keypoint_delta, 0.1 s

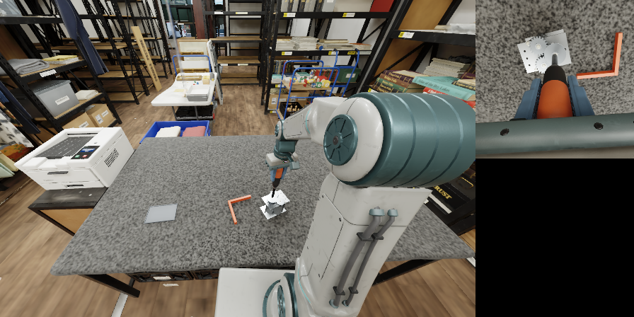R 166 495 451, 0 100 0, -96 0 -28, 31. Base. Camera 765, 0 66 75, 100 0 0

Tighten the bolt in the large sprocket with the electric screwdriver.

R499501499471499491531499509 B500500500
